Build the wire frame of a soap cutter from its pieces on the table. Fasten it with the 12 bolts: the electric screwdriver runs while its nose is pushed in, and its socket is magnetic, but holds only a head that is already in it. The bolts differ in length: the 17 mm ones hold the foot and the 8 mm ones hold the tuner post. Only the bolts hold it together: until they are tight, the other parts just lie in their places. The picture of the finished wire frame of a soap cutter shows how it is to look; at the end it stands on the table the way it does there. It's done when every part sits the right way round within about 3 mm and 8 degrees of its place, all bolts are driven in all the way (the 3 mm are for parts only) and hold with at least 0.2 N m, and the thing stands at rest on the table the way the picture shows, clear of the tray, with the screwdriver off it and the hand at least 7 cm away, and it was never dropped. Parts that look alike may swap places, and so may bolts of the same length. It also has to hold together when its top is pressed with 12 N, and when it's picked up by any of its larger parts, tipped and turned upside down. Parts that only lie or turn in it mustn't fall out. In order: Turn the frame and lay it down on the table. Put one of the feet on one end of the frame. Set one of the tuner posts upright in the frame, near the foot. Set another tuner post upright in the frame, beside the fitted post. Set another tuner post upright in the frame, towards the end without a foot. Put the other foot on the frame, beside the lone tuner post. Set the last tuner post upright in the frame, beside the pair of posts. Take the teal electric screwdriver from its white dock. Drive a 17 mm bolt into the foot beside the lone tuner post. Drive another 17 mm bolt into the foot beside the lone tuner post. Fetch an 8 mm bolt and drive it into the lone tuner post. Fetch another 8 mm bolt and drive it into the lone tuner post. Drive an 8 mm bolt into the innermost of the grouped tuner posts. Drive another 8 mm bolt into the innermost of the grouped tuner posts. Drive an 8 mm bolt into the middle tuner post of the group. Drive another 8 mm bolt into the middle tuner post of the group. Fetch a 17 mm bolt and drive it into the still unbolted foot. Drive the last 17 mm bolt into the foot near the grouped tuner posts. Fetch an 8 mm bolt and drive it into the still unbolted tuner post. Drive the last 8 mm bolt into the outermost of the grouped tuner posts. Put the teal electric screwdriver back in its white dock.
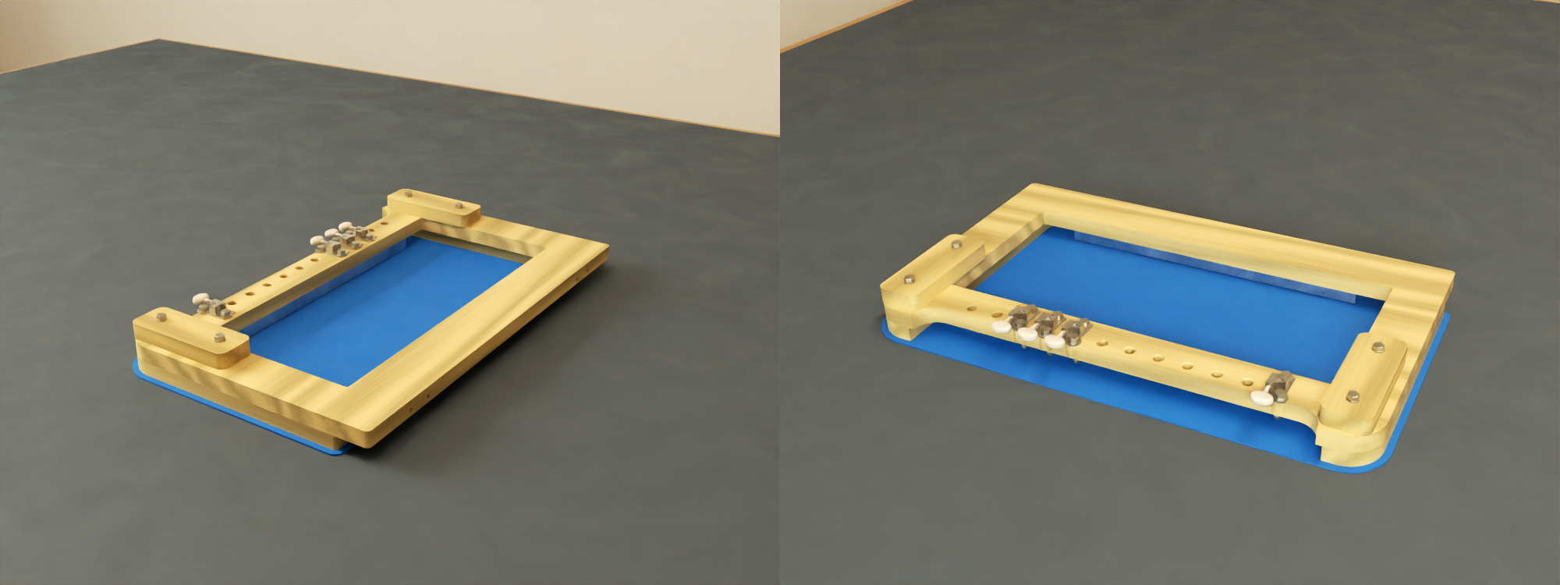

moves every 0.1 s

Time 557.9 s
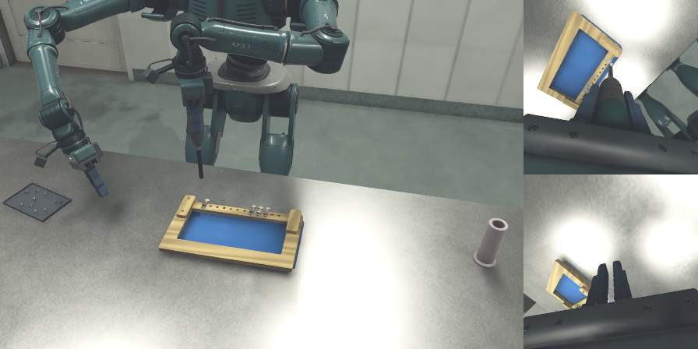C537 R401693482539589476450542576009e359615563 L463646486500600501481499598036e534606501

R470498498517530502500 Le500496500
R470503501517530503500e503495493
R470498498515531504500 Le500497500
R470502500515532504500e505496492
R470499498513532505500 Le500496500
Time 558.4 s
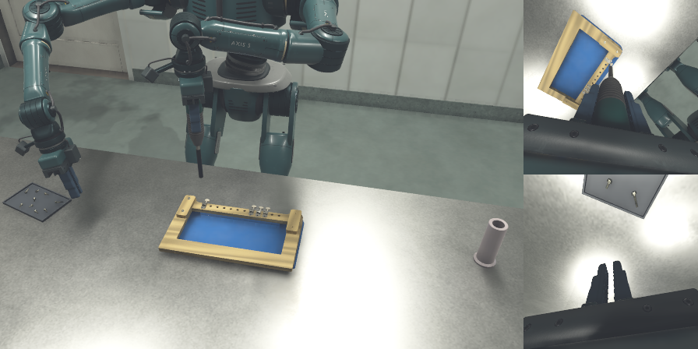C537 R384692481523596486502514599009e361611558 L462645486499600500481500598036e534606501

R469503501512533506500e506498491
R469498499510533507500 Le500496500
R471502502509531507500e507500491
R475500499507528507500
R480512501506522505500
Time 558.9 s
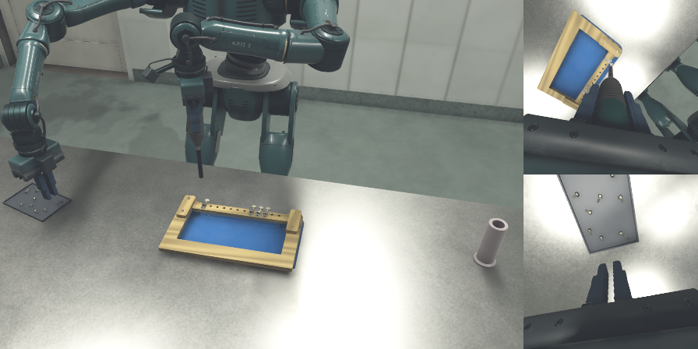C537 R368693482506600496556500583009e365610554 L463646486500600500481500598036e535605501

R486520499503515504500
R493525501502509503500
R497521501
R499513500
R500505500
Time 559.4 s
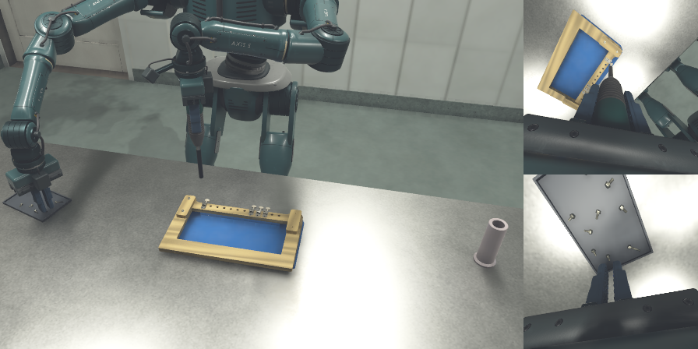C537 R363703482501600499569500573009e370616550 L463646486500600500481500598036e535605501

hold
R500500500
hold
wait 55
R500500500499500499500
R500500500498500498500
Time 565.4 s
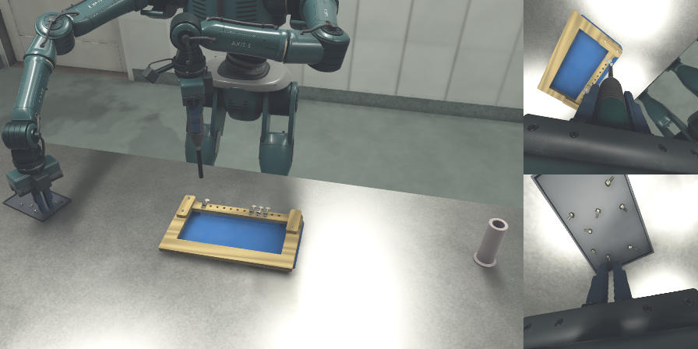C537 R364703482502600498568500573009e370616550 L463646486500600500481500598036e535605501

R500501500496500496500
R500501500494499493500
R500501500491499490500
R500500500490499489500
R500500500490499489500
